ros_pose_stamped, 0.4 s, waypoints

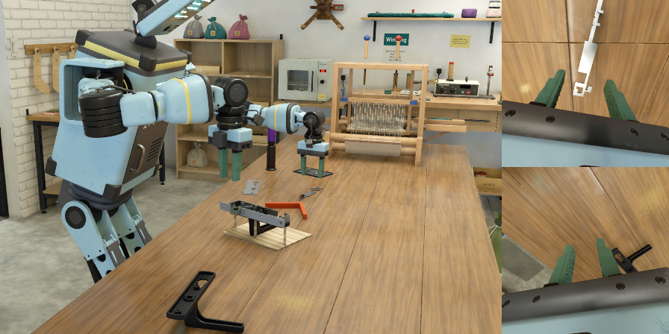R 442 -341 267, 0 0 -100, 87 -50 0, 33. L 548 436 81, 0 0 -100, -96 27 0, 59. Base. Camera 823 -1683 637, -23 94 -24, 97 24 1
right_pose: {position: {x: 0.4416, y: -0.3406, z: 0.2667}, orientation: {x: -0.866, y: -0.500, z: -0.001, w: 0.002}}
right_gripper: {position: 0.0333}
left_pose: {position: {x: 0.5480, y: 0.4358, z: 0.0813}, orientation: {x: 0.603, y: -0.798, z: 0.000, w: 0.002}}
left_gripper: {position: 0.0594}
base: {forward: 0.0000, left: 0.0000, turn_left: 0.000}

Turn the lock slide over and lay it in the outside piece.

right_pose: {position: {x: 0.4409, y: -0.3405, z: 0.2668}, orientation: {x: -0.866, y: -0.500, z: -0.001, w: 0.002}}
left_pose: {position: {x: 0.5477, y: 0.4349, z: 0.0773}, orientation: {x: 0.602, y: -0.798, z: 0.005, w: 0.005}}
base: {forward: -0.0002, left: -0.0004, turn_left: 0.000}
